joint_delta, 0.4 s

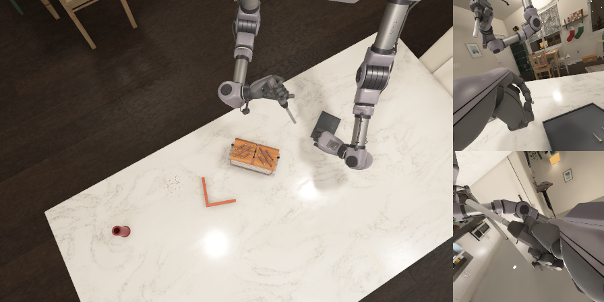R joints -6 0 90 -68 94 -21, 371 -43 419, 55 70 45, -79 62 1, 0, tips 64 96 78, 20 32 76, 5 29 63, -10 28 59, -27 39 71. L joints 28 3 37 53 -108 -108, 348 151 87, -45 -28 -85, 24 87 -42, 0, tips 16 -41 107, 21 -53 109, 5 -44 68, -12 -41 60, -27 -39 54. Torso joints 630. Base. Camera 864 -172 1358, -28 -5 -96, -16 99 0

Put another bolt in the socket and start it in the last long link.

R501501501499499503500t501499502i500500494m500502496r500501496l500500498 L465538552707569763500t501498499i500503498m500500500r500500500l500499500 B500500500
